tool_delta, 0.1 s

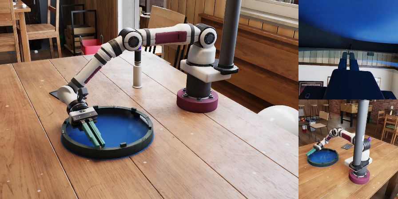R -135 535 860, 53 33 -78, 83 0 56, 6. Camera 585, 1 41 91, 100 -3 0

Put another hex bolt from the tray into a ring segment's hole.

R501501500500500500494
